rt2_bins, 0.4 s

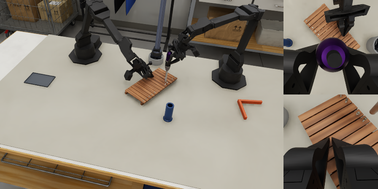R 204 8 35, -32 55 -77, 87 50 0, 4. L 246 93 182, 12 -44 -89, -96 -26 0, 29. Camera 1261 138 887, -72 -12 -69, -21 98 4

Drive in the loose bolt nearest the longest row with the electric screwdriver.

0 128 128 128 128 128 128 239 128 128 128 128 128 128 158
